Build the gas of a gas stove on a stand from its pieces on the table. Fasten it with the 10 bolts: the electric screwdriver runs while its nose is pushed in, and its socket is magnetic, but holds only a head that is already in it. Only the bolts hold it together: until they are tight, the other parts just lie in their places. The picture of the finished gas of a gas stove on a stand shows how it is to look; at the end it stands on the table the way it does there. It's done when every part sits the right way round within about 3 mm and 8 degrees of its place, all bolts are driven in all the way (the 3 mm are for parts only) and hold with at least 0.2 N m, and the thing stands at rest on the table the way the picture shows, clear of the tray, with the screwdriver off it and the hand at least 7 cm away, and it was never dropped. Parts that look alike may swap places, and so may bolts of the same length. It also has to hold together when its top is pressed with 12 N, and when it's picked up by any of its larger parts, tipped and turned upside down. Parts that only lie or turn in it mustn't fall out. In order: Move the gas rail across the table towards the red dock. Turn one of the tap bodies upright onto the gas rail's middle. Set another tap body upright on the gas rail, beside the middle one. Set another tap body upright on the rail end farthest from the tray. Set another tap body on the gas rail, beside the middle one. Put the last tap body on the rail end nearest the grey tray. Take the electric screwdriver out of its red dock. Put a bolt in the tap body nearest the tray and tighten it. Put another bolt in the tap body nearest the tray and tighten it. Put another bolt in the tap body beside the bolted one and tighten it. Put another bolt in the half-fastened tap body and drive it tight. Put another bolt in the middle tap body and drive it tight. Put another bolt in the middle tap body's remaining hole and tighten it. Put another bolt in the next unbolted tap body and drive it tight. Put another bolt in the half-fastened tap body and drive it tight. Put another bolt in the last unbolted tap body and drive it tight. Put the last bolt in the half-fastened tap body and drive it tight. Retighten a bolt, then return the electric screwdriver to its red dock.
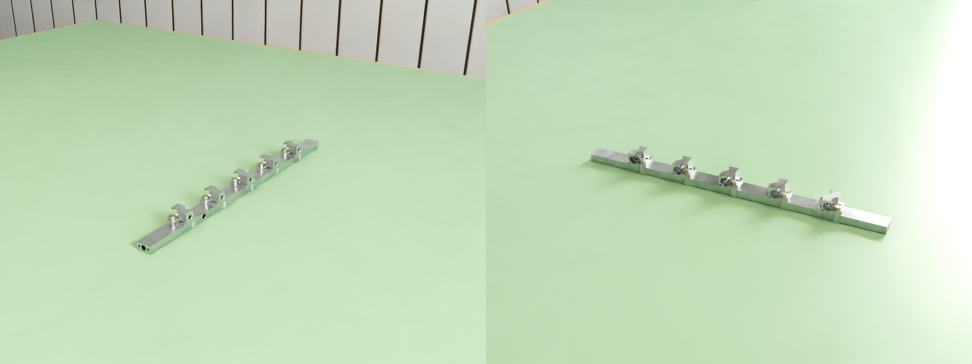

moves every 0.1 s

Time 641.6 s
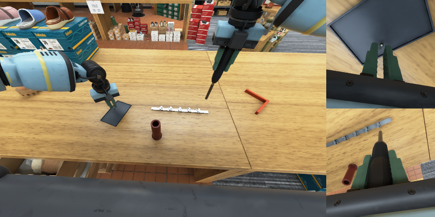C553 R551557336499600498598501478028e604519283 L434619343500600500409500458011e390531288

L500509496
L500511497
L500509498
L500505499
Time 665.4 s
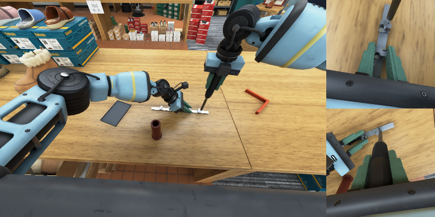C553 R551578336499600498598501478028e607530284 L538620338574567495493501400019e438551302

hold
hold
hold
hold
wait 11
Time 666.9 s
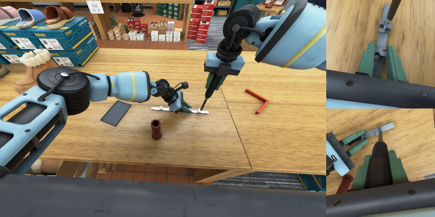C553 R551578336499600498598501478028e607530284 L538620338574567495493501400019e438551302

hold
hold
R500500499
R499501498
R499501499
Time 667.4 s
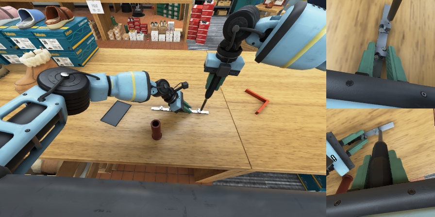C553 R551579336499600498598501478028e607530283 L538620338574567495493501400019e438551302

R500501500
R500502500
R500503500
R500503500
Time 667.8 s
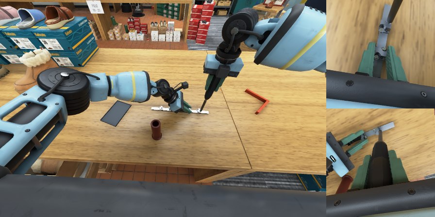C553 R551580336499600498598501478028e607531283 L538620338574567495493501400019e438551302

R500503500
R500503499
R500503499
R500499500
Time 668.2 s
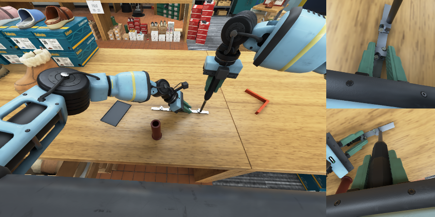C553 R551581335499600498598501478028e607531284 L538620338574567495493501400019e438551302

hold
hold
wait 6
R500502500
R500505500
